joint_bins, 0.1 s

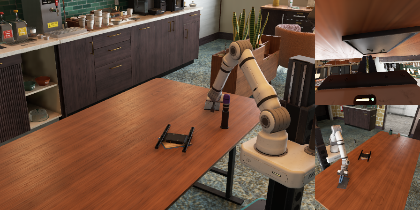R joints 103 42 111 -121 40 -27, -205 -596 31, -68 -50 -53, 59 -81 0, 6. Torso joints 380. Base. Camera 1498 866 930, -59 -71 -39, -77 64 0

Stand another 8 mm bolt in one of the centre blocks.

125 125 127 146 124 115 1 128 128 128 128
